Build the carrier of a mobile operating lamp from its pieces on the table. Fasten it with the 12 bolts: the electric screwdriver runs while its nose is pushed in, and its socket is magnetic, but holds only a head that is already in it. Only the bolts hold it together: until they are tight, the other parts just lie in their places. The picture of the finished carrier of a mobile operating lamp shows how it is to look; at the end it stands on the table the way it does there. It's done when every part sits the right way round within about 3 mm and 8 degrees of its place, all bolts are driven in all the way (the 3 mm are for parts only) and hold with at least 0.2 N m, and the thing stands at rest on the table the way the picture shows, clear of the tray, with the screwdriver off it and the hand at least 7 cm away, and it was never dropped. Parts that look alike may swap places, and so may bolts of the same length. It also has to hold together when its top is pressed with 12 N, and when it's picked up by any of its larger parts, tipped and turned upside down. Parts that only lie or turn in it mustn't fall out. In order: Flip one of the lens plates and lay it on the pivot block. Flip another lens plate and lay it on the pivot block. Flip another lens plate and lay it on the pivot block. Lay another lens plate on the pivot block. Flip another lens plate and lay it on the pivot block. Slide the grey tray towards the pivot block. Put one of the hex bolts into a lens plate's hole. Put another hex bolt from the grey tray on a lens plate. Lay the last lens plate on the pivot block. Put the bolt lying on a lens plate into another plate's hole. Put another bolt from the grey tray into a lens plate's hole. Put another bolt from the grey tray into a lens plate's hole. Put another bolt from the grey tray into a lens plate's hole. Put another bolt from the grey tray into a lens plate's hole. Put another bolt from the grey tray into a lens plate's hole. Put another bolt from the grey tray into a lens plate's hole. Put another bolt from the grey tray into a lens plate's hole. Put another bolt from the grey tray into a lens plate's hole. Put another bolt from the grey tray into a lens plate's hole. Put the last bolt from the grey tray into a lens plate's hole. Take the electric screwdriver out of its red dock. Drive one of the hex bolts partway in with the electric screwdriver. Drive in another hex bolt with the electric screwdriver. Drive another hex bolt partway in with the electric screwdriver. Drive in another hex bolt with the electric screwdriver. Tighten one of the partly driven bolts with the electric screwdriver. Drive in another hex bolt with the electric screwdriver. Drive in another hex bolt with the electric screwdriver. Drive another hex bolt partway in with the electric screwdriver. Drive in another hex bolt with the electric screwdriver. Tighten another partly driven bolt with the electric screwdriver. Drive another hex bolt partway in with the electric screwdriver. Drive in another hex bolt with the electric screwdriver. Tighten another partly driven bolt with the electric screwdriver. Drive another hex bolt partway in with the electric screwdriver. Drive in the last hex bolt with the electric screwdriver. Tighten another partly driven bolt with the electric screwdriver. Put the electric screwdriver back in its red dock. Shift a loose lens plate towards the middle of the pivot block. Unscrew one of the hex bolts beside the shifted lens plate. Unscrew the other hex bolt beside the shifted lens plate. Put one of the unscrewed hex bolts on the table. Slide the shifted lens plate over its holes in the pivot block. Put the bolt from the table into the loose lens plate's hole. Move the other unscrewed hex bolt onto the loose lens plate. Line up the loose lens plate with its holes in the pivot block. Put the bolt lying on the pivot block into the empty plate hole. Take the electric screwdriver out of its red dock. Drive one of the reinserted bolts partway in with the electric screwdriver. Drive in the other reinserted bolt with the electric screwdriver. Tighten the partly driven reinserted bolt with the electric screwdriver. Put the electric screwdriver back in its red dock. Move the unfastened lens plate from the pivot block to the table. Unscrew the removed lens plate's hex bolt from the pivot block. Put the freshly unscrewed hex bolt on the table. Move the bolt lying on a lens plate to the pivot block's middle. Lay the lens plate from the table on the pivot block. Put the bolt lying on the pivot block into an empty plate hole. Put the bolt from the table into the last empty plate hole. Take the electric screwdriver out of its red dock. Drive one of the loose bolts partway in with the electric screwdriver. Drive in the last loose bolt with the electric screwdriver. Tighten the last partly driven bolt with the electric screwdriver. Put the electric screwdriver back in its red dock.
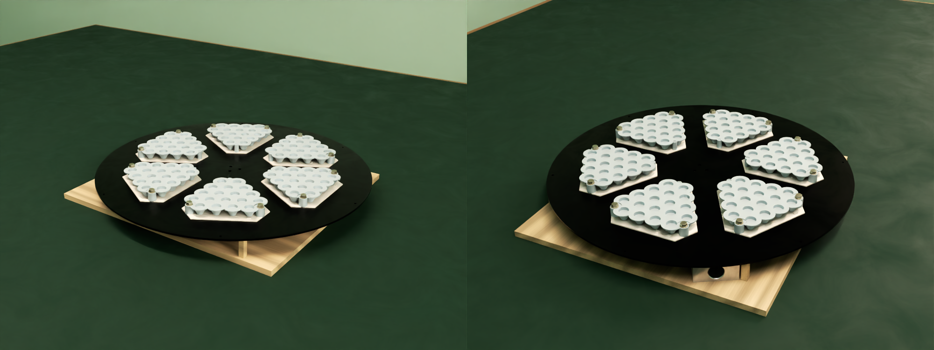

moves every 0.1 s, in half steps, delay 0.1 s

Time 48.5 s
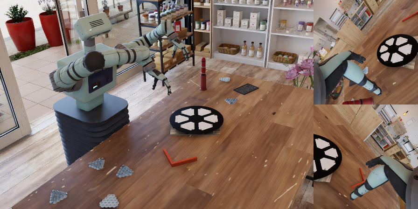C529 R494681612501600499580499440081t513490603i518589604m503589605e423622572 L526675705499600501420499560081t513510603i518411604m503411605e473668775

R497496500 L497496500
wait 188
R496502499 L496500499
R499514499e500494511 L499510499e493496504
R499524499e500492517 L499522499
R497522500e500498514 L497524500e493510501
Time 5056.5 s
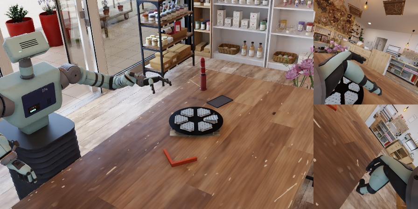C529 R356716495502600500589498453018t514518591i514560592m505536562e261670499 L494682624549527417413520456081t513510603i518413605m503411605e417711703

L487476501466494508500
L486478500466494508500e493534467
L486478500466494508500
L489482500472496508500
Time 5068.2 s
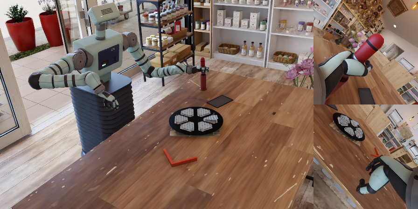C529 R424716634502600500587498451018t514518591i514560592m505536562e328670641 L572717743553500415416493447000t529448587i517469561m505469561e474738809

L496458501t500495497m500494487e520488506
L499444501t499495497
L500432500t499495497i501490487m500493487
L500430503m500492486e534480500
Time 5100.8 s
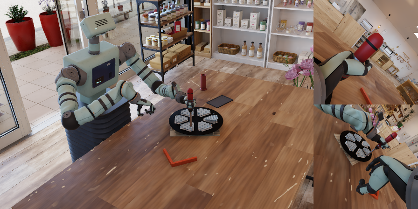C529 R471712604501600501598499522018t514518591i514560592m505536562e386691568 L528706603478503403403492522000t530447586i517470559m504471558e487727715

L503498503
L504502501
L504504501
L504502501
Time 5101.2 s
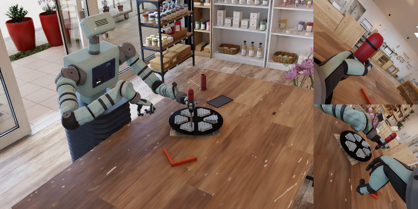C529 R471712604501600501598499522018t514518591i514560592m505536562e386691568 L529707603478503403403492522000t530447586i517470559m504471558e487726715

L503502503
L503500503
L503498503
L501498501
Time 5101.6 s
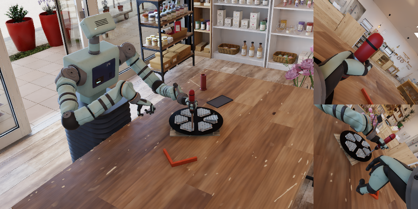C529 R471712604501600501598499522018t514518591i514560592m505536562e386691568 L530708603478503403403492522000t530447586i517470559m504471558e488726715

L499500501
L497500503
L499496501
hold
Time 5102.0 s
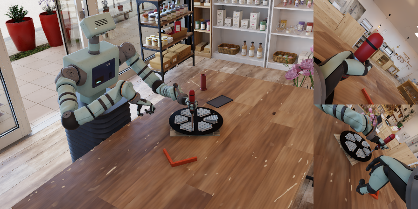C529 R471712604501600501598499522018t514518591i514560592m505536562e386691568 L530708603478504403403492522000t530447586i517470559m504471558e488726715

hold
hold
hold
Lm501490490
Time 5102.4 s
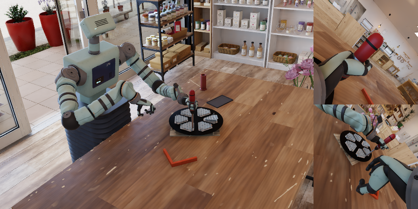C529 R471712604501600501598499522018t514518591i514560592m505536562e386691568 L530708603478504403403491522000t530447586i517470559m504471558e488726715

hold
hold
hold
hold
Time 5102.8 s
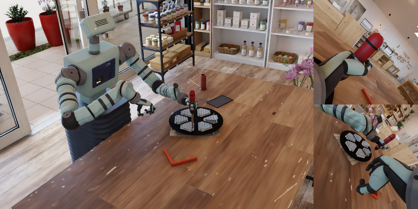C529 R471712604501600501598499522018t514518591i514560592m505536562e386691568 L530708603478504403403492522000t530447586i517470559m505470558e488726715

Li501490487
Lm500490489
hold
hold
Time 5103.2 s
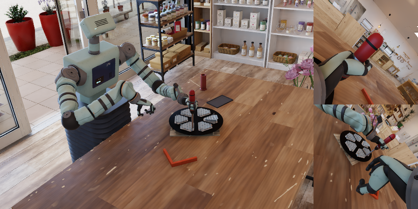C529 R471712604501600501598499522018t514518591i514560592m505536562e386691568 L530708603478503403403492522000t530447586i516470559m505470558e488726715

hold
hold
hold
hold
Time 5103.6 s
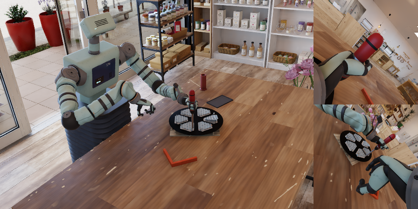C529 R471712604501600501598499522018t514518591i514560592m505536562e386691568 L530708603478503403403491522000t530447586i516470559m505470558e488726715

hold
Li502490487m500490489
hold
hold
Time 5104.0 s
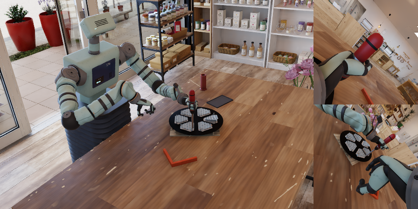C529 R471712604501600501598499522018t514518591i514560592m505536562e386691568 L530708603478503403403491522000t530447586i517470559m505470558e488726715

hold
hold
hold
hold
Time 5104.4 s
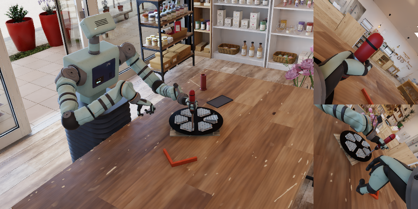C529 R471712604501600501598499522018t514518591i514560592m505536562e386691568 L530708603478503403403491522000t530447586i517470559m505470558e488726715

hold
hold
hold
hold
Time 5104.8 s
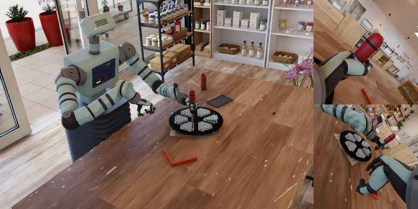C529 R471712604501600501598499522018t514518591i514560592m505536562e386691568 L530708603478503403403491522000t530447586i517470559m505470558e488726715

hold
hold
hold
hold
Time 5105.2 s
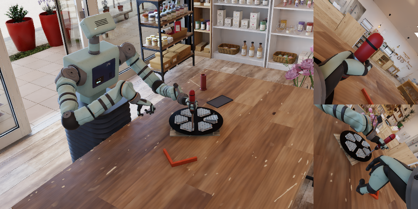C529 R471712604501600501598499522018t514518591i514560592m505536562e386691568 L530708603478503403403491522000t530447586i517470559m505470558e488726715

hold
hold
hold
hold
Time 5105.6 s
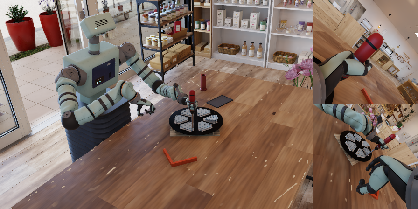C529 R471712604501600501598499522018t514518591i514560592m505536562e386691568 L530708603478503403403491522000t530447586i517470559m505470558e488726715

hold
hold
hold
hold
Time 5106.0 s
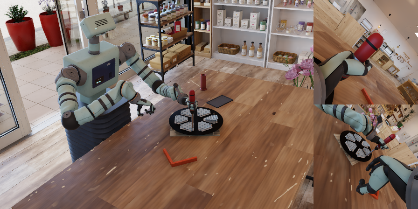C529 R471712604501600501598499522018t514518591i514560592m505536562e386691568 L530708603478503403403491522000t530447586i517470559m505470558e488726715

hold
hold
hold
hold
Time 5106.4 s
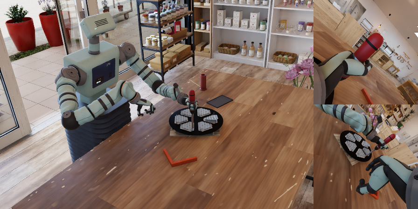C529 R471712604501600501598499522018t514518591i514560592m505536562e386691568 L530708603478503403403491522000t530447586i517470559m505470558e488726715

hold
Li501490487
hold
Lm499490489
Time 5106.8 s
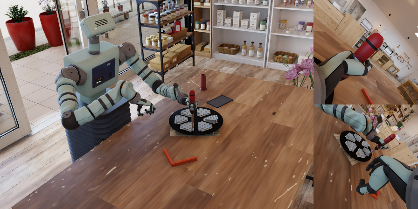C529 R471712604501600501598499522018t514518591i514560592m505536562e386691568 L530708603478503403403491522000t530447586i516470559m505470558e488726715

hold
hold
Lm500490489
hold
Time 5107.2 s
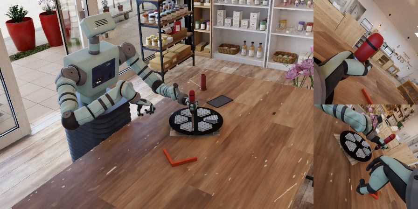C529 R471712604501600501598499522018t514518591i514560592m505536562e386691568 L530708603478503403403491522000t529447586i516470559m504470558e488726715

Li502490487
Lt499497498m501490489
hold
Lt499498499
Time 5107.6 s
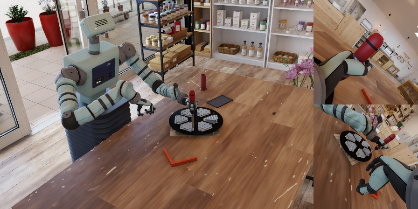C529 R471712604501600501598499522018t514518591i514560592m505536562e386691568 L530708603478504403403492522000t529447586i516470559m504470558e488726715

hold
hold
hold
hold
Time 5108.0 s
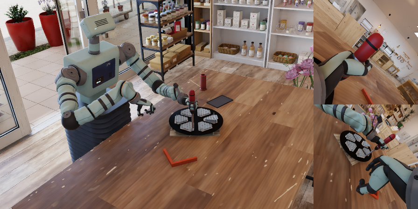C529 R471712604501600501598499522018t514518591i514560592m505536562e386691568 L530708603478503403403492522000t529447586i516470559m505470558e488726715

hold
hold
hold
hold
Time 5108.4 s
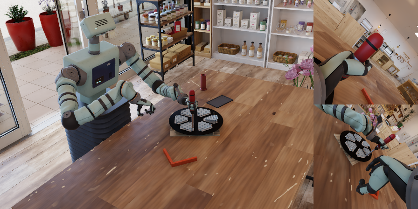C529 R471712604501600501598499522018t514518591i514560592m505536562e386691568 L530708603478503403403492522000t529447586i516470559m505470558e488726715

hold
hold
hold
hold
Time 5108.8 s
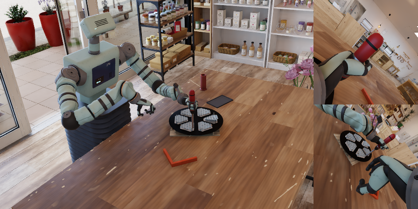C529 R471712604501600501598499522018t514518591i514560592m505536562e386691568 L530708603478503403403492522000t529447586i516470559m505470558e488726715

hold
hold
L497494503
hold
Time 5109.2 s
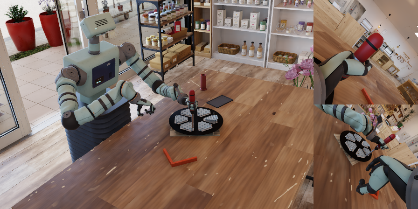C529 R471712604501600501598499522018t514518591i514560592m505536562e386691568 L530708603478503403403492522000t529447586i516470559m505470558e488726715

hold
L497492503
hold
L497494503
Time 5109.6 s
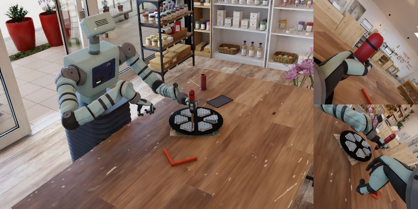C529 R471712604501600501598499522018t514518591i514560592m505536562e386691568 L530708603478503403403492522000t529447586i516470559m505470558e488726715

L496496501
hold
L497496503
L497496503
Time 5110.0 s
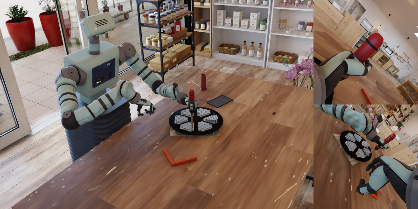C529 R471712604501600501598499522018t514518591i514560592m505536562e386691568 L529708603478503403403492522000t529447586i516470559m505470558e488726715

hold
hold
hold
hold
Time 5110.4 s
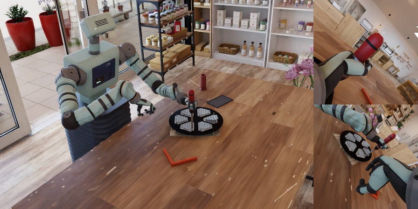C529 R471712604501600501598499522018t514518591i514560592m505536562e386691568 L529708603478503403403492522000t529447586i516470559m505470558e487726715

hold
hold
hold
hold
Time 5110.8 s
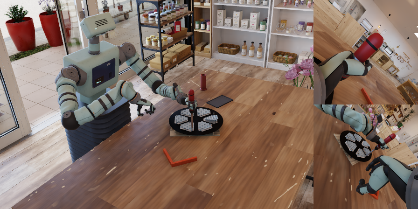C529 R471712604501600501598499522018t514518591i514560592m505536562e386691568 L529708603478503403403492522000t529447586i516470559m505470558e487726715

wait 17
L497496503
L497498503
hold
L497498503
L497498503
L497498503
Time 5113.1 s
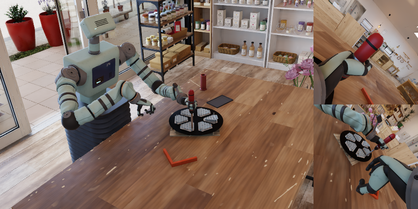C529 R471712604501600501598499522018t514518591i514560592m505536562e386691568 L529708603478503403403492522000t529447586i516470559m505470558e487727715

L500500503
L500500503
hold
L500500503
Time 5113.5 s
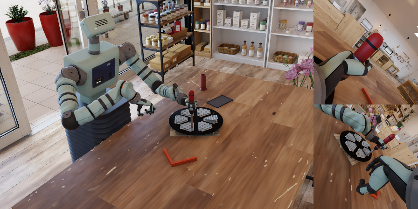C529 R471712604501600501598499522018t514518591i514560592m505536562e386691568 L529709603478503403403491522000t529447586i517470559m505471558e487727715

L500502503
L499496501
hold
hold
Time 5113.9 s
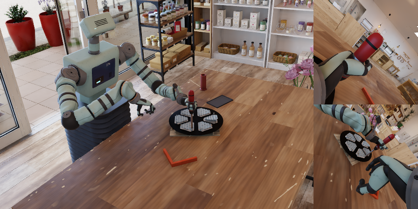C529 R471712604501600501598499522018t514518591i514560592m505536562e386691568 L529709603478504403403491522000t529447586i517470559m505471558e487727715

hold
hold
hold
hold
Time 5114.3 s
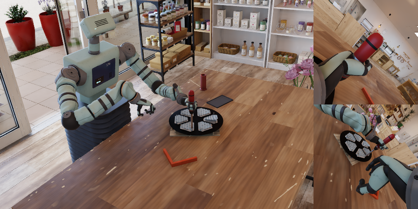C529 R471712604501600501598499522018t514518591i514560592m505536562e386691568 L529709603478503403403491522000t529447586i517470559m505471558e487727715

hold
hold
hold
hold
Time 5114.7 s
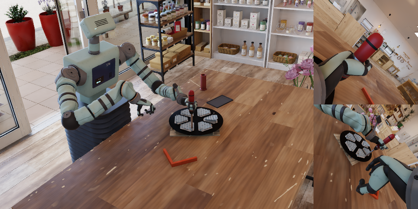C529 R471712604501600501598499522018t514518591i514560592m505536562e386691568 L529709603478503403403491522000t529447586i517470559m505471558e487727715

hold
hold
hold
hold
